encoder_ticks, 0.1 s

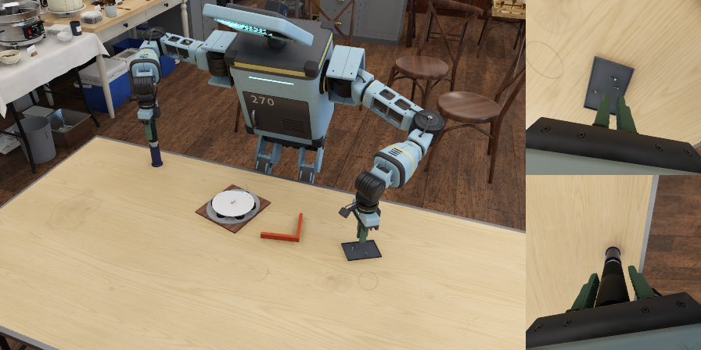R joints 101 106 -89 133 -96 79 -78, 273 -468 151, 0 0 -100, -96 -26 0, 52. L joints 82 69 -75 99 -103 77 -27, 458 432 51, 1 0 -100, -83 -56 0, 12. Torso joints 431. Base. Camera 1605 540 1090, -76 -30 -58, -37 93 0
3199,3259,1032,3566,960,2951,1163,52,2979,2836,1198,3170,873,2925,1746,12,431,0,0,2048

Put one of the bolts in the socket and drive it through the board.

3196,3256,1028,3565,955,2944,1165,52,2985,2822,1196,3155,873,2928,1545,12,431,0,0,2048
